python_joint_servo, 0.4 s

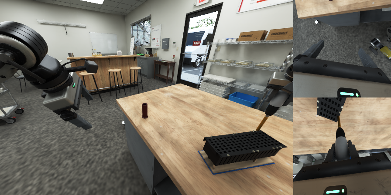R joints 119 43 -117 57 -85 78 -138, 613 -423 278, 35 -21 -91, 51 86 0, 34. L joints 97 76 -58 134 -83 103 -1, 346 280 290, 42 0 -91, -78 -51 -36, 108. Torso joints 333. Base. Camera 128 23 476, 87 22 -45, 24 -97 0
right.servo_j([2.080, 0.750, -2.048, 0.999, -1.490, 1.356, -2.407])
right.gripper.move(0.034)
left.servo_j([1.689, 1.325, -1.016, 2.343, -1.452, 1.799, -0.018])
left.gripper.move(0.108)
torso.move(0.333)
base.move(0.000, 0.000, 0.000)

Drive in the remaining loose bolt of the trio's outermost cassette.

right.servo_j([2.077, 0.761, -2.052, 1.025, -1.496, 1.346, -2.391])
right.gripper.move(0.025)
left.servo_j([1.689, 1.322, -1.017, 2.341, -1.453, 1.800, -0.018])
